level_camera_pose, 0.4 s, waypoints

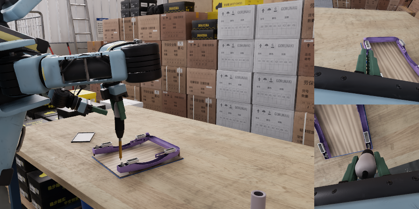R -142 275 1067, 17 98 12, 57 1 -82, 35. L -253 337 1369, 90 39 21, 23 0 -97, 4. Base. Camera 514, 0 22 98, 100 2 0
R465569517517598512557501418035 L437584592590539521523500403004 B500500500

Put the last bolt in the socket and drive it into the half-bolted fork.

R465570516517598512557501418000 L437584592590539521523500403007
